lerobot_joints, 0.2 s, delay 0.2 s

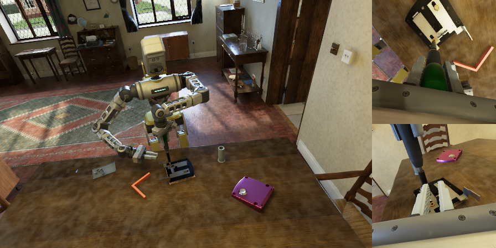R joints 3 52 -28 106 -45 33 -94, 426 -141 140, 45 88 -13, 89 -45 1, 17. L joints 94 1 -88 78 -87 93 -68, 433 -65 232, 0 1 -100, 57 -82 -1, 35. Torso joints 415. Base. Camera 1386 -146 987, -80 18 -57, 29 95 -11
{"right_j1.pos": 3.3, "right_j2.pos": 52.2, "right_j3.pos": -27.6, "right_j4.pos": 105.8, "right_j5.pos": -44.9, "right_j6.pos": 33.4, "right_j7.pos": -93.9, "right_grip.pos": 15, "left_j1.pos": 93.5, "left_j2.pos": 1.1, "left_j3.pos": -88.4, "left_j4.pos": 77.9, "left_j5.pos": -87.3, "left_j6.pos": 93.0, "left_j7.pos": -68.4, "left_grip.pos": 31, "t1.pos": 415.2, "forward.pos": 0.0, "left.pos": 0.0, "turn_left.pos": 0.0}

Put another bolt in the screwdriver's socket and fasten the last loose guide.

{"right_j1.pos": 3.2, "right_j2.pos": 52.2, "right_j3.pos": -27.6, "right_j4.pos": 105.9, "right_j5.pos": -44.8, "right_j6.pos": 33.4, "right_j7.pos": -93.9, "right_grip.pos": 15, "left_j1.pos": 92.4, "left_j2.pos": 1.3, "left_j3.pos": -89.1, "left_j4.pos": 78.2, "left_j5.pos": -88.1, "left_j6.pos": 91.9, "left_j7.pos": -68.3, "left_grip.pos": 0, "t1.pos": 415.3, "forward.pos": 0.1, "left.pos": 0.0, "turn_left.pos": 0.0}
